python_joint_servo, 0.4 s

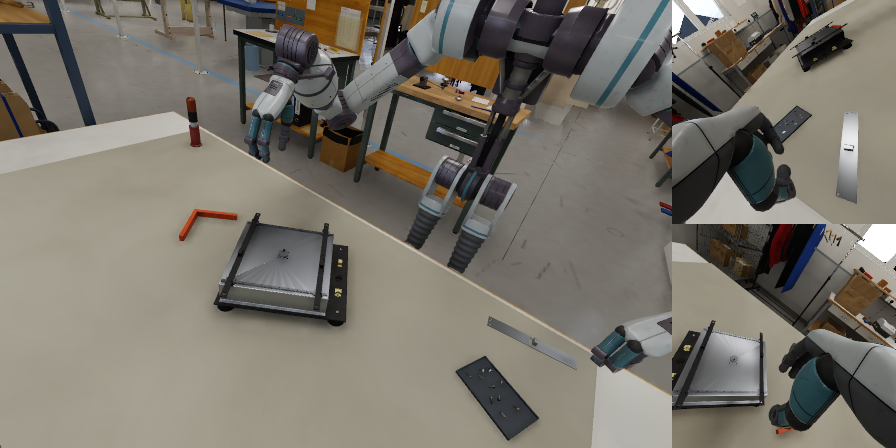R joints 13 41 9 125 45 -90 9, 544 -388 287, 0 1 -100, 99 15 0, 59, tips 21 18 153, 33 98 155, 9 98 155. L joints -30 60 19 116 81 -47 -37, 406 466 116, 4 -2 -100, -76 64 -4, 10, tips 25 -37 133, 26 -80 135, 8 -54 93. Torso joints 565. Base. Camera 1074 167 652, -68 -42 -60, -61 78 15
right.servo_j([0.231, 0.712, 0.159, 2.180, 0.784, -1.568, 0.163])
right.gripper.move(0.059)
right.move_thumb(0.021, 0.018, 0.153)
right.move_index(0.033, 0.098, 0.155)
right.move_middle(0.009, 0.098, 0.155)
left.servo_j([-0.526, 1.047, 0.335, 2.019, 1.419, -0.828, -0.646])
left.gripper.move(0.010)
left.move_thumb(0.025, -0.037, 0.133)
left.move_index(0.026, -0.080, 0.135)
left.move_middle(0.008, -0.054, 0.093)
torso.move(0.565)
base.move(0.000, 0.000, 0.000)

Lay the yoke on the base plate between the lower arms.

right.servo_j([0.092, 0.739, 0.357, 2.143, 0.807, -1.529, 0.121])
right.gripper.move(0.060)
left.servo_j([-0.432, 1.110, 0.221, 1.962, 1.616, -0.926, -0.984])
left.move_thumb(0.024, -0.037, 0.133)
left.move_index(0.026, -0.079, 0.135)
